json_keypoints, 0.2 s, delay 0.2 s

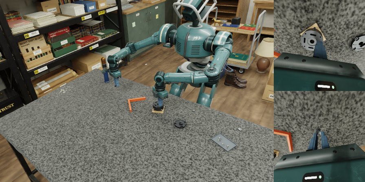R 462 -409 838, 1 6 -100, -29 -96 -6, 13. L 475 2 822, 0 0 -100, 33 94 0, 0. Base. Camera 1412 636 1671, -63 -56 -54, -63 78 -7
{"right": {"points": [461.6, -416.2, 957.4, 467.3, -393.2, 838.6, 457.7, -424.9, 836.6]}, "left": {"points": [474.5, 1.7, 942.2, 477.9, 11.5, 822.2, 471.3, -7.4, 822.1]}, "base": [0.0, 0.0, 0.000]}

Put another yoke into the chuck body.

{"right": {"points": [454.2, -370.0, 1007.2, 452.5, -330.8, 893.3, 456.2, -349.8, 888.5]}, "left": {"points": [474.6, 1.5, 940.2, 477.9, 11.5, 820.2, 471.2, -7.5, 820.1]}}
